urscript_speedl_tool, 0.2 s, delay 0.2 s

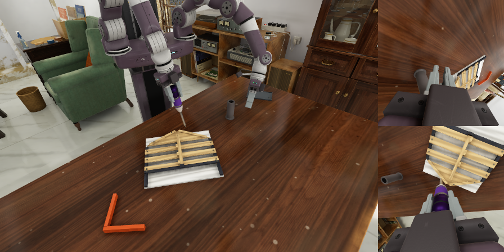R -79 425 727, 20 98 3, -76 17 -63, 34. L 264 555 832, -28 87 -41, -30 -49 -82, 14. Base. Camera 1423, -3 63 78, 100 5 0

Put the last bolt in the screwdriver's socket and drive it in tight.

speedl(in_tool([-0.007, 0.012, 0.015, -0.18, -0.10, -0.08]), a=5) # right
rq_move(255) # right
speedl(in_tool([0.066, -0.190, -0.054, 0.28, 0.08, 1.09]), a=5) # left
rq_move(218) # left
set_base([0.000, 0.000, 0.00])
